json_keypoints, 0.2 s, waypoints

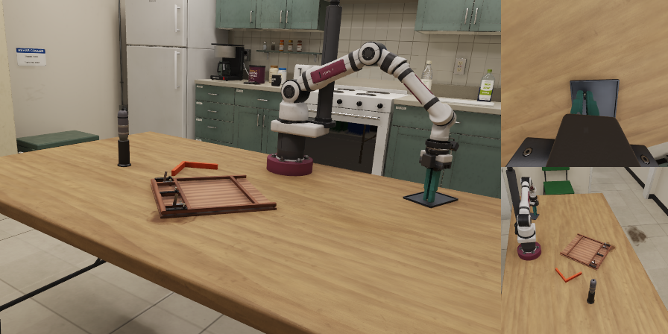R 52 497 21, 0 0 -100, -49 -87 0, 6. Camera 1334 661 406, -82 -51 -26, -54 84 5
{"arm": {"points": [51.2, 496.8, 141.2, 58.0, 508.4, 21.3, 45.2, 485.9, 21.2]}}

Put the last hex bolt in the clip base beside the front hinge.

{"arm": {"points": [50.8, 496.4, 141.5, 56.5, 505.8, 21.6, 46.5, 488.3, 21.5]}}
